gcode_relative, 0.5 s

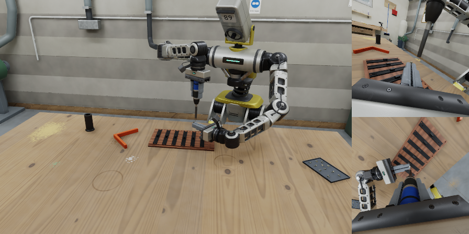R 465 -40 234, 0 0 -100, -26 -97 0, 32. L 482 -33 87, -26 -97 -2, -97 26 0, 2. Base. Camera 1491 454 623, -79 -46 -40, -51 86 1

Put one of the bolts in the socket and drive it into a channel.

T1 G91 G1 X-1.9 Y0.5 Z0.0 A0.0 B0.0 C0.0 S21.5
T2 G91 G1 X0.0 Y0.0 Z0.0 A0.0 B0.0 C0.0 S0.0
